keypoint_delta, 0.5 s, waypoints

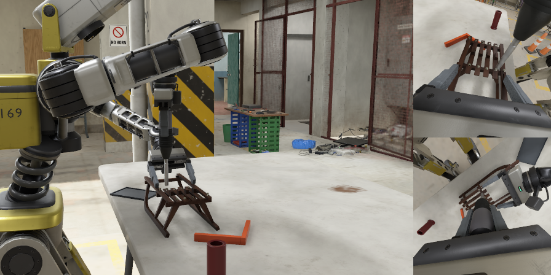R -116 183 1234, 0 100 0, 2 0 100, 37. L -95 340 1277, 30 52 -80, -93 0 -36, 103. Base. Camera 447, 0 16 99, 100 0 0

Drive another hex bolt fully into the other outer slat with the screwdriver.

R498502499502500511502500491 L500504500498501502498501501
